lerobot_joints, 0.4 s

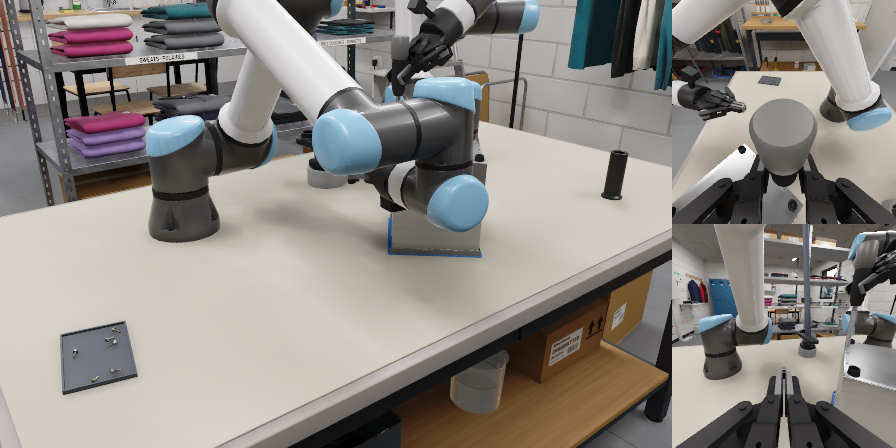R joints -1 38 76 30 78 0, 459 -243 214, -97 22 -8, 22 97 1, 2. L joints 25 -12 127 146 42 -51, 324 -46 330, 0 -82 -57, -100 0 0, 29. Camera 1221 -865 521, -74 54 -39, 59 81 0
{"right_j1.pos": -1.2, "right_j2.pos": 38.3, "right_j3.pos": 76.4, "right_j4.pos": 30.3, "right_j5.pos": 78.0, "right_j6.pos": 0.2, "right_grip.pos": 2, "left_j1.pos": 24.7, "left_j2.pos": -12.2, "left_j3.pos": 126.9, "left_j4.pos": 145.8, "left_j5.pos": 41.8, "left_j6.pos": -51.1, "left_grip.pos": 34}

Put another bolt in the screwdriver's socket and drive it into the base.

{"right_j1.pos": 0.2, "right_j2.pos": 36.1, "right_j3.pos": 80.8, "right_j4.pos": 31.0, "right_j5.pos": 74.7, "right_j6.pos": 1.1, "right_grip.pos": 0, "left_j1.pos": 24.7, "left_j2.pos": -12.1, "left_j3.pos": 127.0, "left_j4.pos": 145.8, "left_j5.pos": 41.9, "left_j6.pos": -51.1, "left_grip.pos": 22}
